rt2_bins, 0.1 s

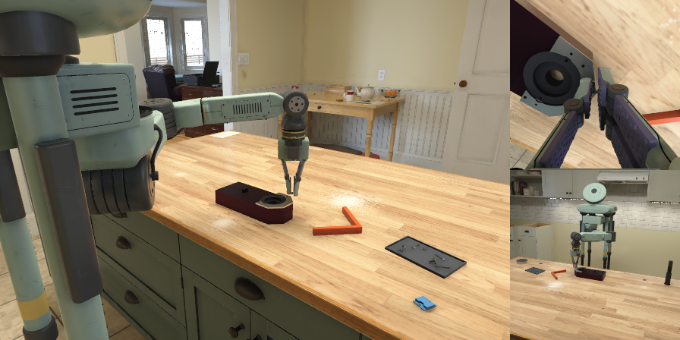R 759 48 848, 0 -1 -100, 61 -79 1, 6. Base. Camera -4 -515 1222, 69 65 -32, 68 -73 -1

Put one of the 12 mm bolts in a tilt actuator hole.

0 128 129 126 128 128 128 242 128 128 128
